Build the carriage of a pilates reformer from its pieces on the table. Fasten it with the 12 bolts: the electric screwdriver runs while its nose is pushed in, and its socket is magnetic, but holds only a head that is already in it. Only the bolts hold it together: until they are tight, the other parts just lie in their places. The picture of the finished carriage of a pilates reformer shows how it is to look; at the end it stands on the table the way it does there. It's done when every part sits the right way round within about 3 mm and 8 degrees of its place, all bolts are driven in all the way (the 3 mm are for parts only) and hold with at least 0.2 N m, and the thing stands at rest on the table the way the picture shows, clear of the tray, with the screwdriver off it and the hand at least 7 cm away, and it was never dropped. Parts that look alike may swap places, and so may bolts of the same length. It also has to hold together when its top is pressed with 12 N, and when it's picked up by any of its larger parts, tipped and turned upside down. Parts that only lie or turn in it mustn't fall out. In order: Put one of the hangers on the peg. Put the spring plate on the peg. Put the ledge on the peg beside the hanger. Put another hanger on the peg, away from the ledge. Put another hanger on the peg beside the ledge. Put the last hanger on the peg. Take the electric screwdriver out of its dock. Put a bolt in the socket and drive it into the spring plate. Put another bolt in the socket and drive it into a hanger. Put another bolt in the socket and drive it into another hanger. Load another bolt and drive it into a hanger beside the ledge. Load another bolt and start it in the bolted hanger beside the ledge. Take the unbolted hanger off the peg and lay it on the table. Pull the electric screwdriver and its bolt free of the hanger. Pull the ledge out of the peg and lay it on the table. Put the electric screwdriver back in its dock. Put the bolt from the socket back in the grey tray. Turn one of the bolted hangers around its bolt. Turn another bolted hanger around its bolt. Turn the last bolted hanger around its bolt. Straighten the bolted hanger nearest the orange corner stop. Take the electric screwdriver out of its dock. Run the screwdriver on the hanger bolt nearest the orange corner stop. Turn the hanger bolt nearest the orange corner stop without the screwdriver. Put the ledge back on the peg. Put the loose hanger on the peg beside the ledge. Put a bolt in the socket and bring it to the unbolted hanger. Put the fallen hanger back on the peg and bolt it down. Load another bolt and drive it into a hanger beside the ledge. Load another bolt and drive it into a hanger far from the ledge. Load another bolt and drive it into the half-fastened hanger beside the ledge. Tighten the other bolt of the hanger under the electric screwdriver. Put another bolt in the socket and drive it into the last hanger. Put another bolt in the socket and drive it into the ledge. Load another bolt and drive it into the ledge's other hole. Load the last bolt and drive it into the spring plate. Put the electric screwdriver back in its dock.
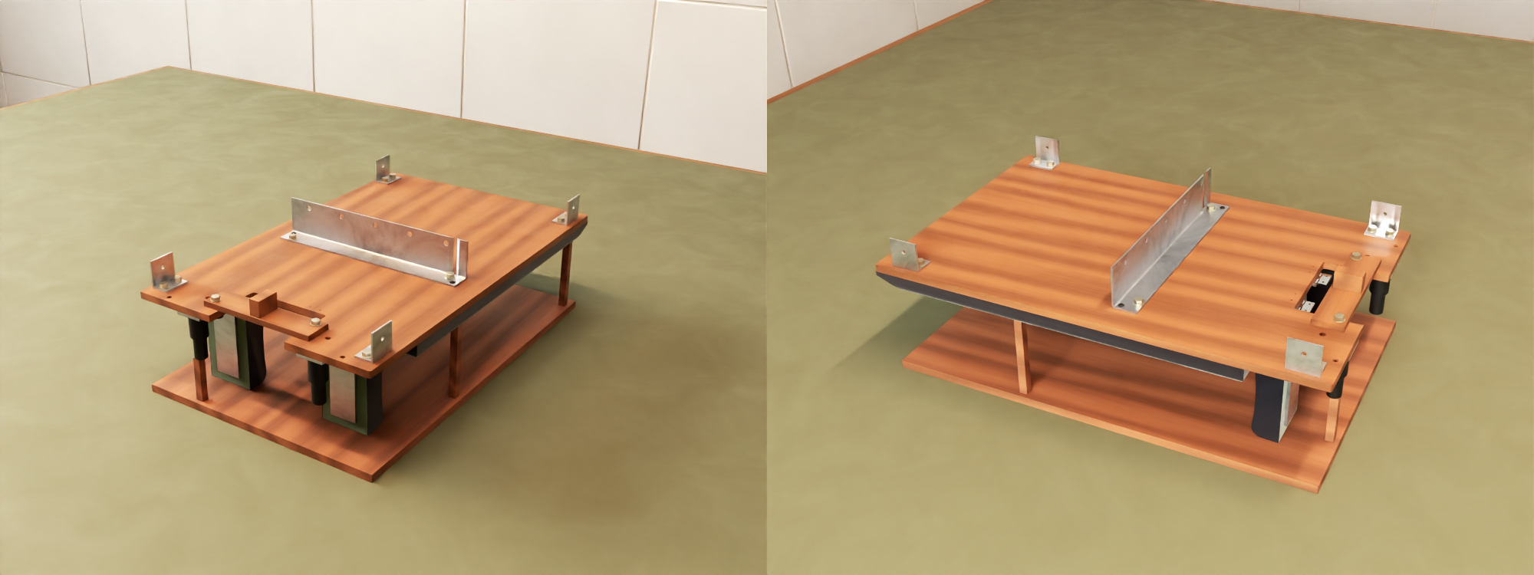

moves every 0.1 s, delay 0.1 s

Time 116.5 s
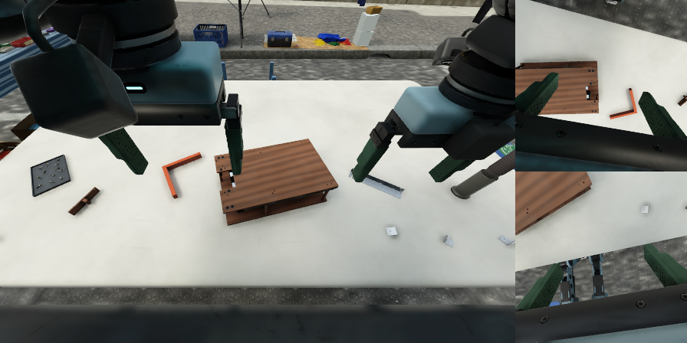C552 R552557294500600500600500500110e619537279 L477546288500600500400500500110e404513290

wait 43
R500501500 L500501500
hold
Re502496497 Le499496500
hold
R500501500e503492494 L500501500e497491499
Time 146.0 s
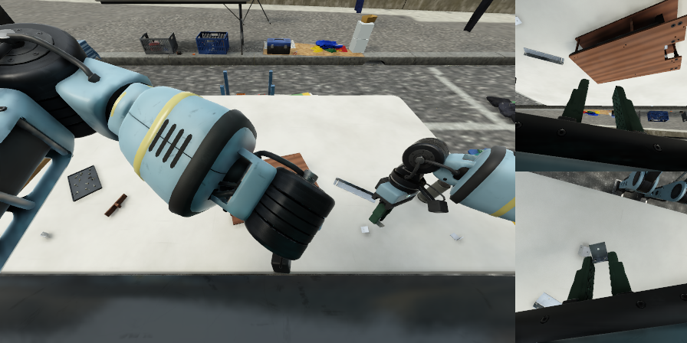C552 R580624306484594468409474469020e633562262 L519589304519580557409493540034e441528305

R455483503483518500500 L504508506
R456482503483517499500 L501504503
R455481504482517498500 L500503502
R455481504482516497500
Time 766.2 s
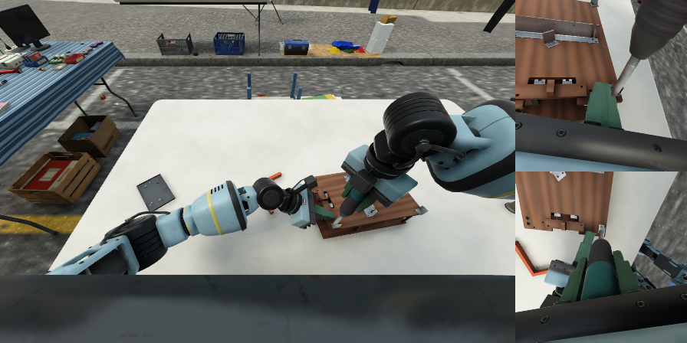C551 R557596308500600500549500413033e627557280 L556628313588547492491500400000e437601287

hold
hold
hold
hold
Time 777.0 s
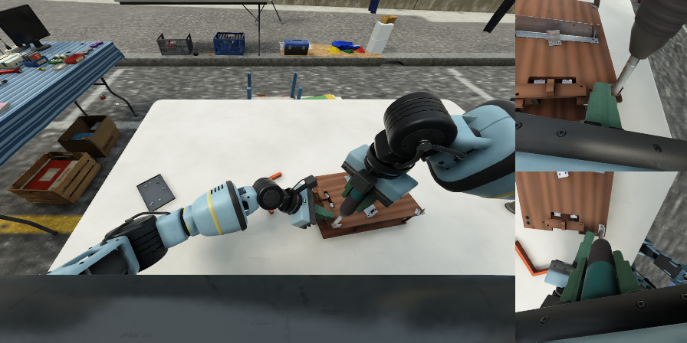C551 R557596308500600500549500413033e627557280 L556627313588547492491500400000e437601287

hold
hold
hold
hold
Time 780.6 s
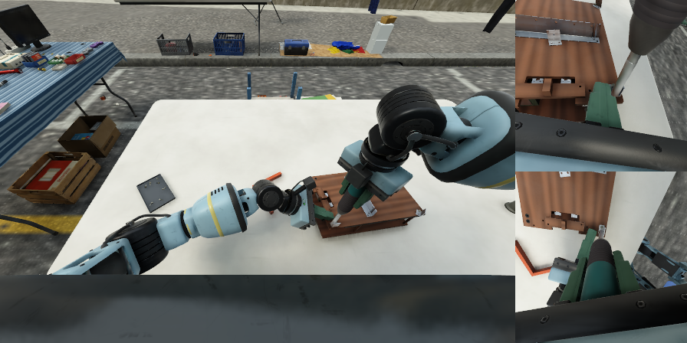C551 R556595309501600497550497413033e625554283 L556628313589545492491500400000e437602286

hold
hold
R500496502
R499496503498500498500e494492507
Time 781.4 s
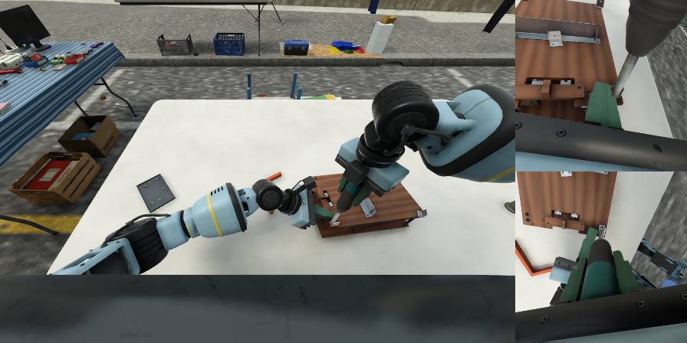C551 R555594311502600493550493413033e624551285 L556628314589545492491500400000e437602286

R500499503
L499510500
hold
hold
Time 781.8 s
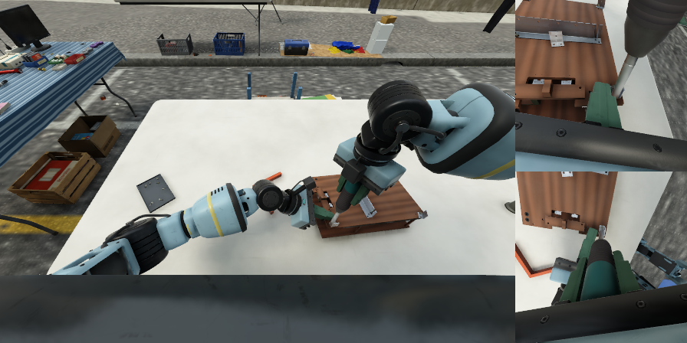C551 R555594311502600493550493413033e623551285 L557628313589545492491500400000e437602286

hold
hold
hold
hold
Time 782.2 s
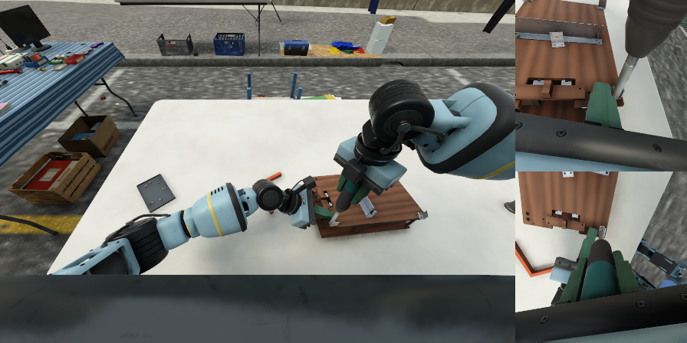C551 R555594311502600494550493413033e623551285 L557628314589544492491500400000e437602286

hold
R501500503
R501498503
hold
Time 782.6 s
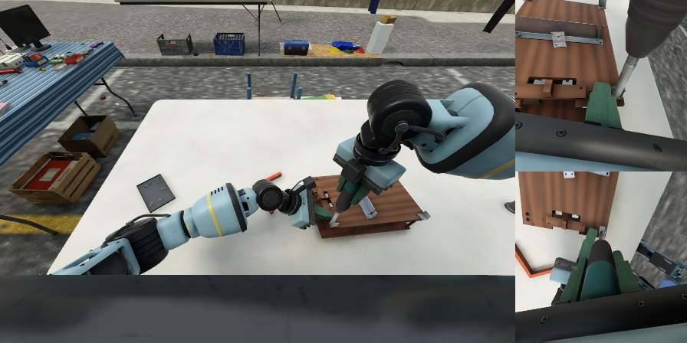C551 R555594311503600493550492413033e623551286 L557628313589545492491500400000e437602286

hold
hold
hold
hold
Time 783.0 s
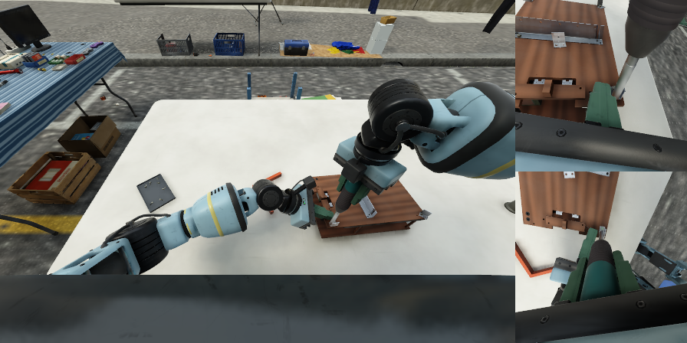C551 R555594311503600493550493413033e623551286 L557628314589544492491500400000e437602286

hold
hold
hold
hold
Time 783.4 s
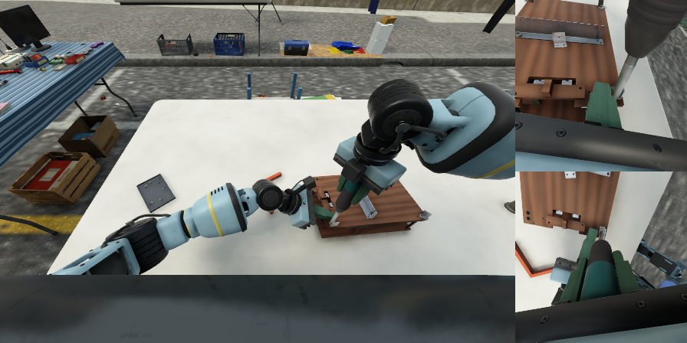C551 R555594311503600493550492413033e623551286 L557628314589544492491500400000e437603286

hold
hold
hold
hold
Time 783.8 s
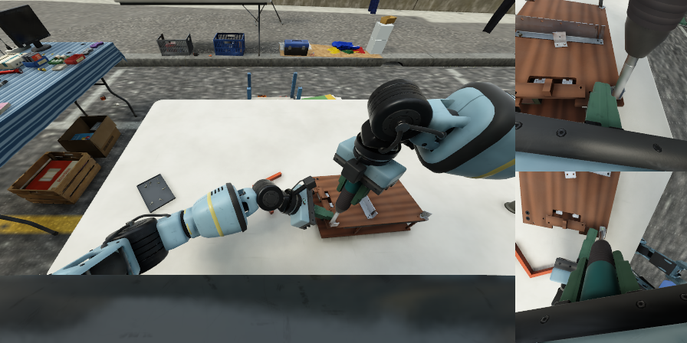C551 R555594311503600493550492413033e623551286 L557628314589544492491500400000e437602286

hold
hold
hold
hold
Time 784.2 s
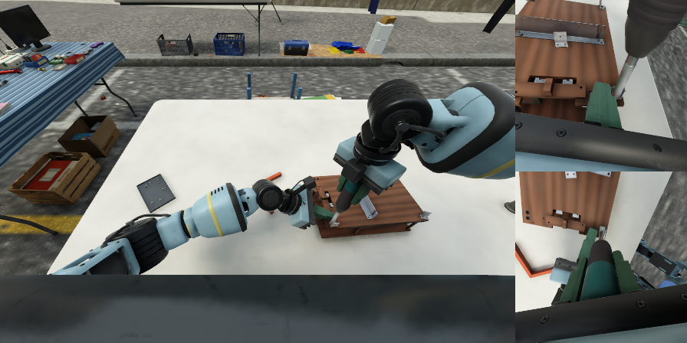C551 R555594311503600493549492413033e623551286 L557628314589544492491500400000e437602286

hold
hold
hold
hold
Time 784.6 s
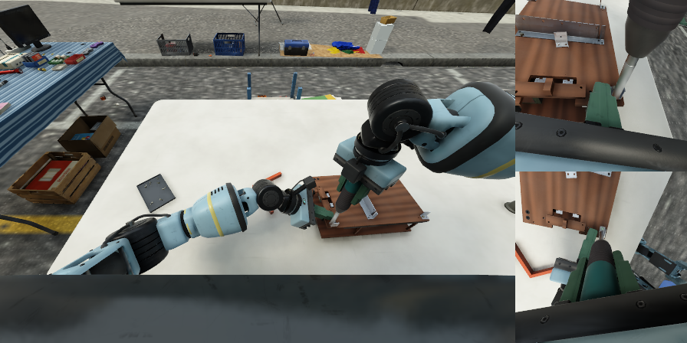C551 R555594311503600493550493413033e623551286 L557628314589544492491500400000e437602286

hold
hold
hold
hold
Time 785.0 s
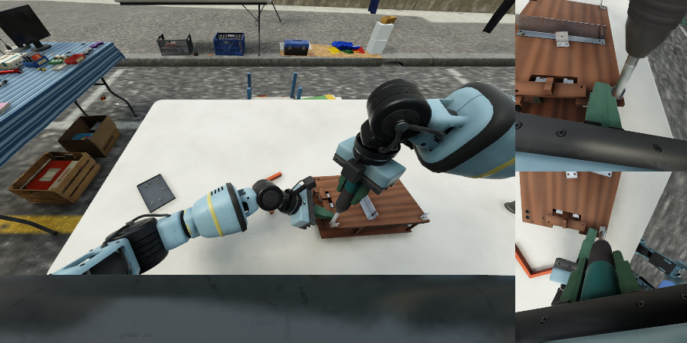C551 R555594311503600493550492414033e623551286 L557628314589545492491500400000e437602286

hold
hold
hold
hold
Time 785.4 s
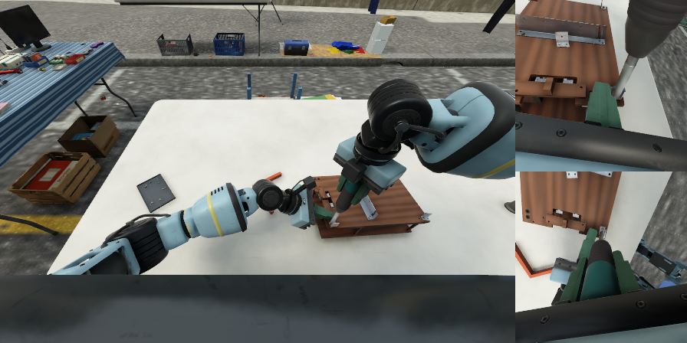C551 R555594311503600493549492413033e623551286 L557628314589544492491500400000e437602286

hold
hold
hold
hold
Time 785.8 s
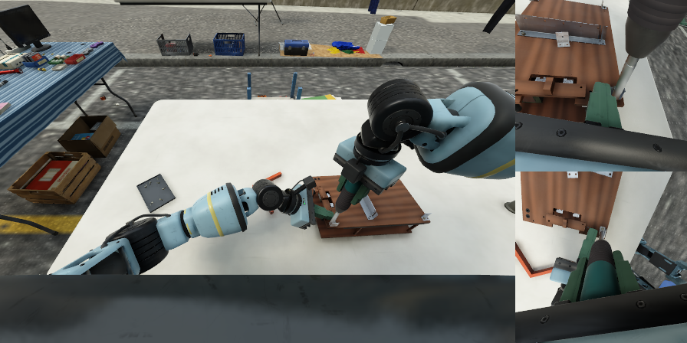C551 R555594311503600494550493413033e623551286 L557628314589544492491500400000e437602286

hold
hold
hold
hold
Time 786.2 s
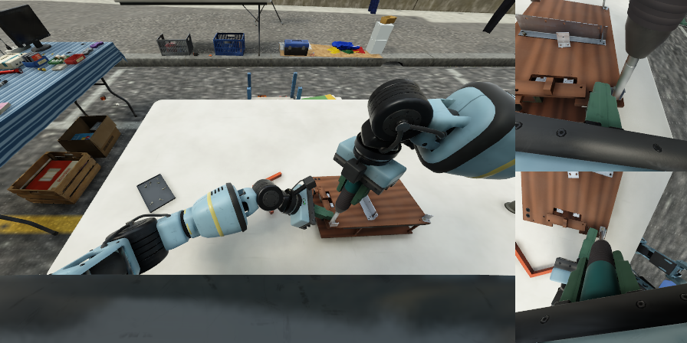C551 R555594311503600493550492413033e623551286 L557628314589545492491500400000e437602286

hold
hold
hold
R502498500500500499500
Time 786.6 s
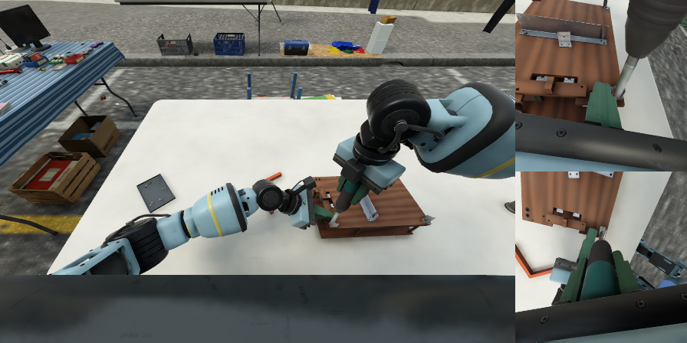C551 R555594311503600492549492413033e623551286 L557628313589545492491500400000e437602286

R503499498501500500500 L499509500
R504499497502500500500 L499508500
R504499496502500501500
R504500497502500501500 L499506500
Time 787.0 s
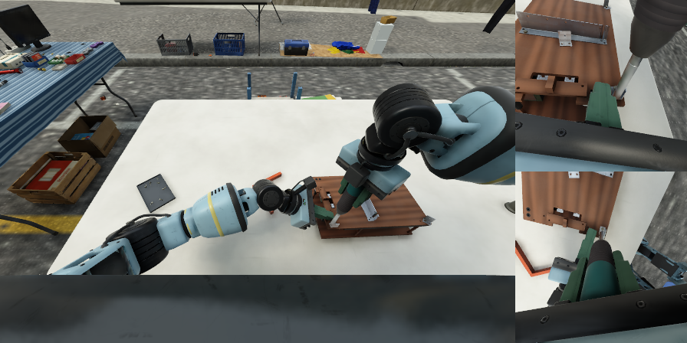C551 R556595309502600498550497413033e626551283 L557628314589545492491500400000e438602286

R504500497502500501500 L499504499
R504500498502500502500 L499501499
R503501499 L499498500
R502501499 L500496500
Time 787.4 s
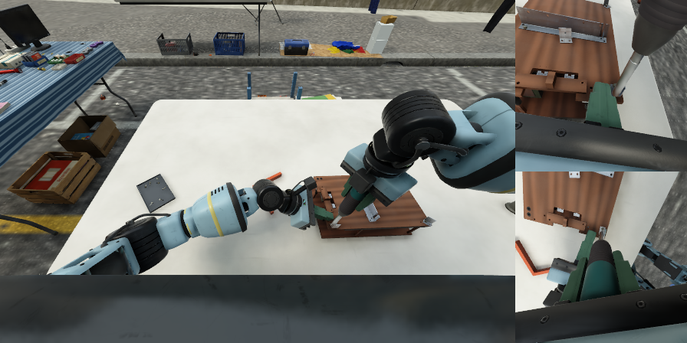C551 R557595308501600501550500413033e628551280 L556628313588547492491500400000e437602286

L500497500
L500498500
hold
hold
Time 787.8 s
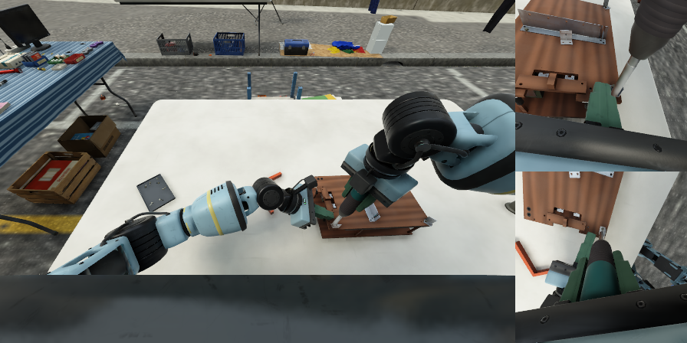C551 R557595308501600501550500413033e628551280 L556627313588547492491500400000e437602287

hold
hold
hold
hold
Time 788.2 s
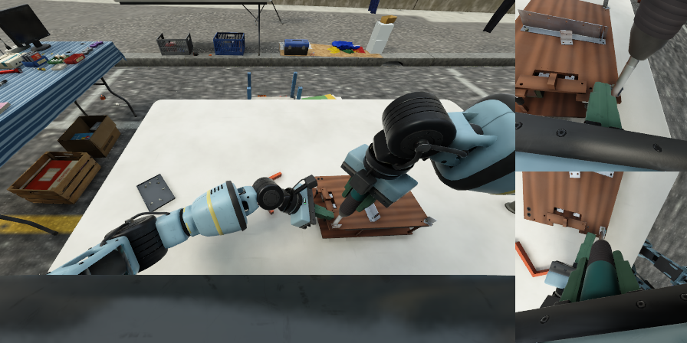C551 R557595308501600501550500413033e628551280 L556627313588547492491500400000e437602287

hold
hold
hold
hold
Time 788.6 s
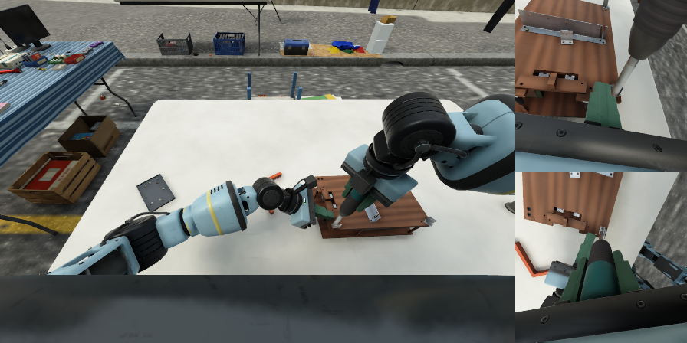C551 R557595308501600501550500413033e628551280 L556627313588547492491500400000e437602287

hold
hold
hold
hold
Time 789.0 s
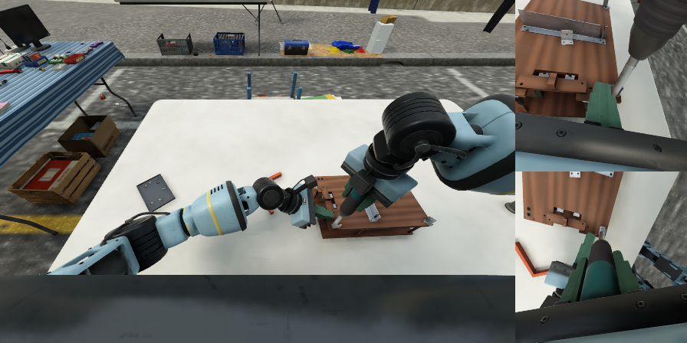C551 R557595308501600501550500413033e628551280 L556627313588547492491500400000e437602287

hold
hold
hold
hold
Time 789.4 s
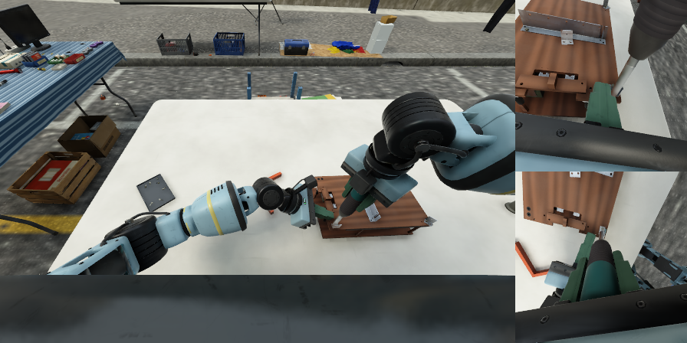C551 R557595308501600501550500413033e628551280 L556627313588547492491500400000e437602287

hold
R499503500
R498510499
R498514499
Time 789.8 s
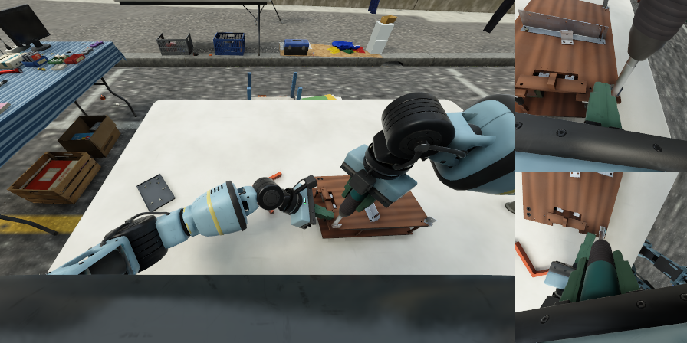C551 R557596308501600501550500413032e628552280 L556627313588547492491500400000e437602287

hold
R499509500
R499508500
R499507499
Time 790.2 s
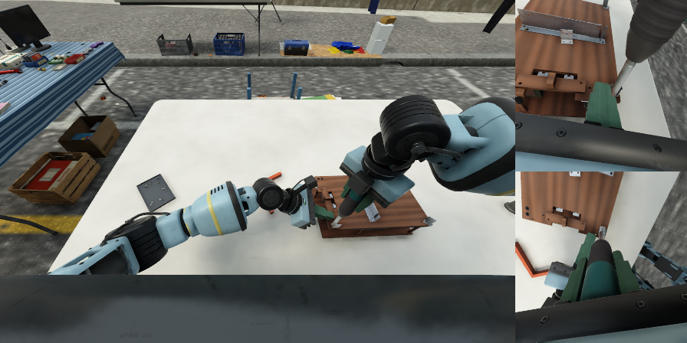C551 R557597308501600500550500413033e628552281 L556627313588547492491500400000e437602287

hold
R499506500
hold
hold
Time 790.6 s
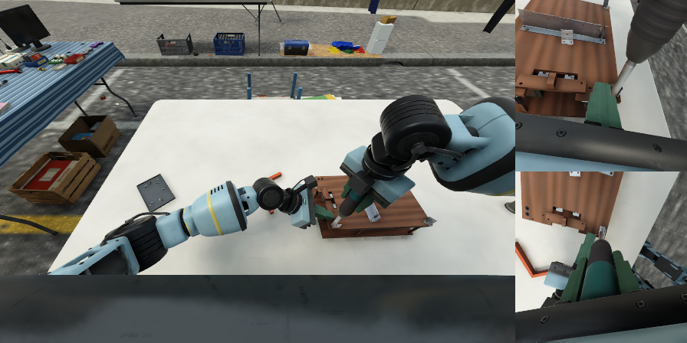C551 R557596308501600500550500413033e628552280 L556627313588547492491500400000e437602287

hold
hold
Re500514497
hold
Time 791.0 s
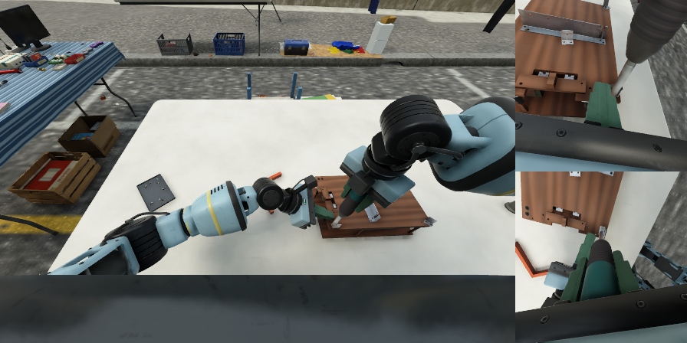C551 R557596308501600500550500413033e627554280 L556627313588547492491500400000e437602287

hold
hold
hold
hold
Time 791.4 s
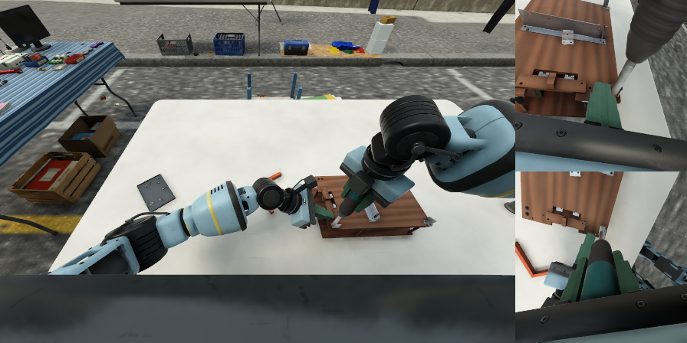C551 R557597308501600500550500413033e627555280 L556627313588547492491500400000e437602287

hold
hold
hold
hold
